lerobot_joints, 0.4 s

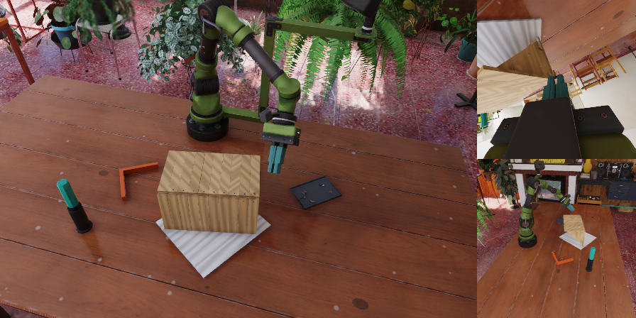R joints -32 16 29 108 -79 59 -79, 359 321 211, 69 1 -72, 23 95 23, 5. Camera 1028 377 887, -70 -17 -70, -25 97 2
{"j1.pos": -32.1, "j2.pos": 16.2, "j3.pos": 29.1, "j4.pos": 107.6, "j5.pos": -79.3, "j6.pos": 59.1, "j7.pos": -79.4, "grip.pos": 6}

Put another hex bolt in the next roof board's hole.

{"j1.pos": -29.3, "j2.pos": 10.4, "j3.pos": 21.5, "j4.pos": 117.5, "j5.pos": -104.8, "j6.pos": 52.9, "j7.pos": -72.2, "grip.pos": 0}
